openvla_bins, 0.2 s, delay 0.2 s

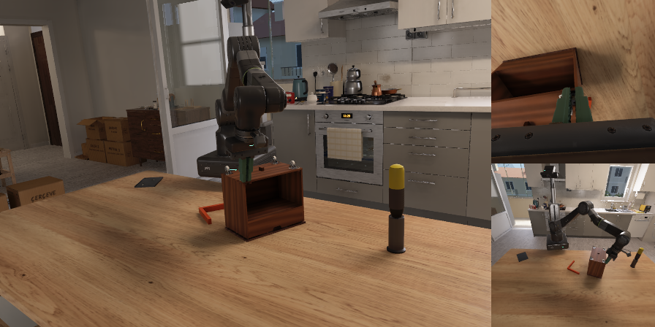R 0 38 1174, -3 90 44, -90 17 -41, 6. Base. Camera 503, -7 -97 -23

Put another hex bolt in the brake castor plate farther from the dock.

128 128 128 128 128 128 49 128 128 128
